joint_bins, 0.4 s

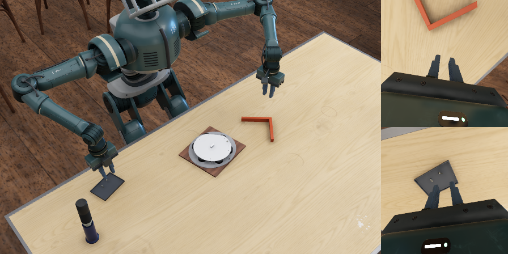R joints 63 99 -83 122 -94 65 -158, 305 -420 66, 7 9 -99, -3 100 8, 26. L joints 92 71 -102 111 -93 80 -38, 409 339 98, 0 0 -100, -98 -20 0, 22. Torso joints 341. Base. Camera 1393 -872 1432, -55 44 -71, 64 77 -2

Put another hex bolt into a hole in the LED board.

117 133 119 120 113 112 103 61 128 128 128 128 128 128 128 51 128 128 128 128
